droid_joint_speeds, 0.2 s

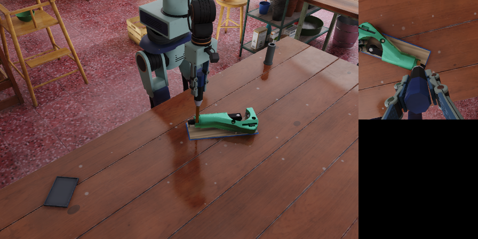R joints 33 30 1 113 -1 38 -32, 414 -233 213, 0 0 -100, 3 -100 0, 31. Torso joints 437. Base. Camera 1040 -878 880, -55 49 -68, 66 75 0

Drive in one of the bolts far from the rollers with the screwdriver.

[0.00, 0.00, 0.00, 0.00, 0.00, 0.00, 0.00, 1.00, 0.000, 0.000, 0.000, 0.00]
